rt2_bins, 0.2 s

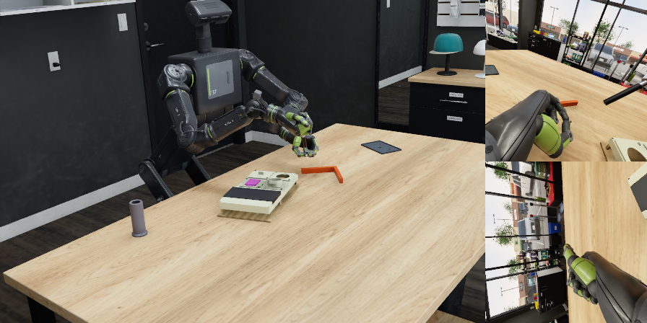R 741 -237 274, 79 55 26, 57 -52 -64, 0, tips 57 99 78, 22 32 66, 5 28 63, -11 27 62, -28 38 71. L 603 -98 66, 53 -63 -57, -81 -59 -9, 0, tips 18 -39 105, 19 -51 108, 6 -44 67, -10 -41 60, -22 -40 54. Base. Camera 1712 -1724 731, -62 71 -32, 76 64 -6

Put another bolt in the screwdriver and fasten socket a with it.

0 120 142 113 128 131 127 255 127 128 128 128 128 128 128 128 128 128 128 128 128 128 128 128 128 129 130 123 138 255 128 128 128 128 128 128 128 128 128 128 128 128 128 128 128 128 128 128
